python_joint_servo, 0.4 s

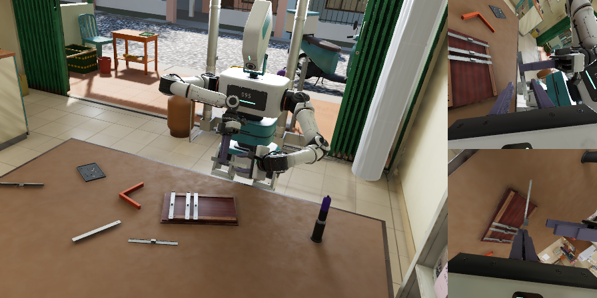R joints 101 15 -96 120 -118 84 -32, 442 25 968, 56 14 -81, 50 73 47, 3. L joints 68 32 -56 62 -54 105 -20, 461 107 989, -50 -73 -47, -57 -14 81, 49. Torso joints 336. Base. Camera 1665 485 1703, -83 -31 -46, -39 91 9
right.servo_j([1.759, 0.267, -1.671, 2.097, -2.056, 1.466, -0.557])
right.gripper.move(0.003)
left.servo_j([1.192, 0.554, -0.979, 1.077, -0.934, 1.834, -0.355])
left.gripper.move(0.049)
torso.move(0.336)
base.move(0.000, 0.000, 0.000)

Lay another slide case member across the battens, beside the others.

right.servo_j([1.757, 0.261, -1.670, 2.093, -2.058, 1.461, -0.564])
right.gripper.move(0.000)
left.servo_j([1.186, 0.570, -0.975, 1.090, -0.931, 1.830, -0.351])
